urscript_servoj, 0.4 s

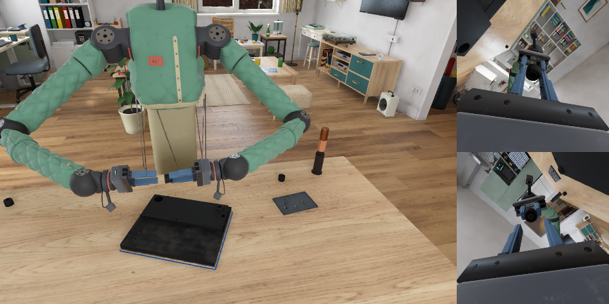R joints 44 48 -60 103 -31 42 -150, 723 -67 198, 1 100 -2, -50 -1 -86, 44. L joints 43 40 -58 102 135 -40 41, 733 -3 196, 1 -100 -7, 50 -6 87, 28. Torso joints 707. Base. Camera 1531 21 758, -84 17 -51, 19 98 1
servoj([0.7653, 0.8319, -1.0508, 1.8009, -0.5396, 0.7314, -2.6099]) # right
rq_move(152) # right
servoj([0.7560, 0.7052, -1.0088, 1.7852, 2.3514, -0.7035, 0.7228]) # left
rq_move(190) # left
set_torso([0.707])
set_base([0.000, 0.000, 0.0000])

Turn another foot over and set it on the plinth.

servoj([0.7867, 1.0007, -1.1118, 1.8914, -0.5962, 0.6484, -2.4494]) # right
servoj([0.9754, 0.7464, -1.2134, 1.7453, 2.1523, -0.7265, 0.9504]) # left
rq_move(255) # left
set_base([0.000, 0.000, 0.0004])
